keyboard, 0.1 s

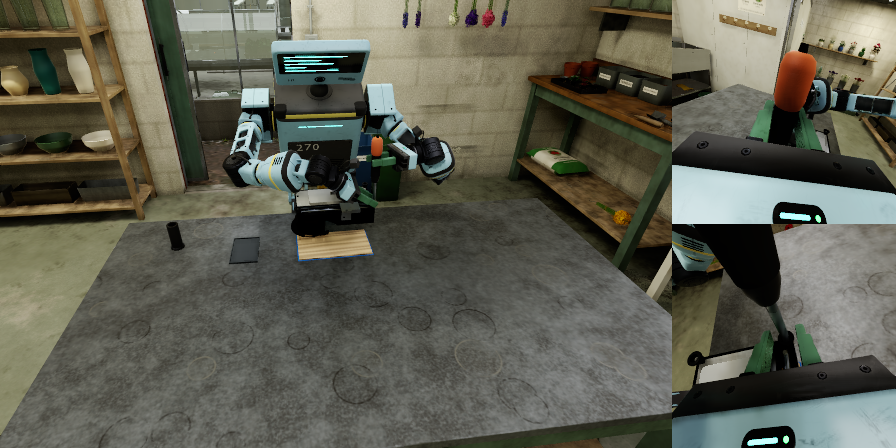R 117 619 1109, 82 56 9, 11 0 -99, 32. L 112 479 1105, -93 -1 -37, -37 0 93, 29. Base. Camera 1593, 0 54 84, 100 0 0

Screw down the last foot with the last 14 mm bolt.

L> a1 w1 x29
